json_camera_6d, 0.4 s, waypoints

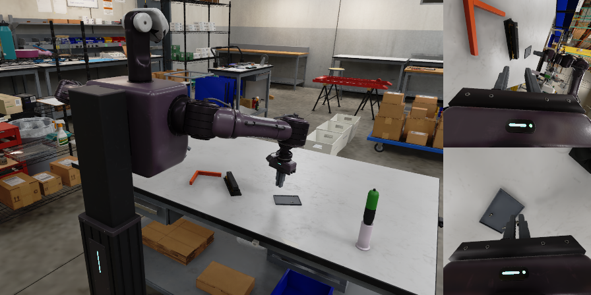R 256 160 1428, -7 91 41, -68 -34 65, 6. L -166 20 1504, 85 53 7, 52 -78 -36, 32. Base. Camera 719, 2 -94 -35
{"right": {"position": [0.256, 0.160, 1.428], "rotation": [-0.734, 0.230, -0.639, -0.675, -0.342, 0.653], "gripper": 0.006}, "left": {"position": [-0.166, 0.020, 1.504], "rotation": [0.136, -0.337, 0.932, 0.516, -0.779, -0.357], "gripper": 0.032}, "base": [0.000, 0.000, 0.000]}

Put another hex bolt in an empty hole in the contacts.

{"right": {"position": [0.234, 0.141, 1.433], "rotation": [-0.248, 0.421, -0.872, -0.961, -0.223, 0.166], "gripper": 0.000}, "left": {"position": [-0.167, 0.020, 1.504], "rotation": [0.131, -0.337, 0.932, 0.523, -0.775, -0.354], "gripper": 0.032}, "base": [0.000, 0.000, -0.001]}
